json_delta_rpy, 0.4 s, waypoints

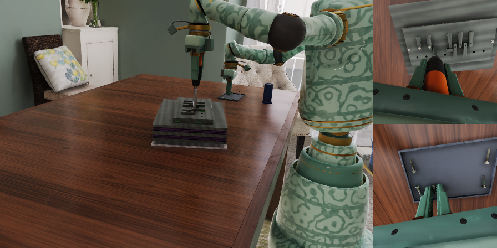R 501 -190 15, 0 0 -100, -6 100 0, 9. L 457 433 202, 0 0 -100, 0 -100 0, 30. Base. Camera 107 1447 391, 33 -89 -31, -93 -36 4

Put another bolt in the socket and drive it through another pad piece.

{"right": {"position": {"x": 0.7, "y": 0.4, "z": -0.1}, "rotation": {"roll": -0.1, "pitch": 0.0, "yaw": 0.0}, "grip": 0.09}, "left": {"position": {"x": 0.5, "y": 0.0, "z": -4.6}, "rotation": {"roll": 0.1, "pitch": 0.2, "yaw": 0.0}, "grip": 0.00}, "base": {"forward": -0.1, "left": 0.2, "turn_left": 0.0}}
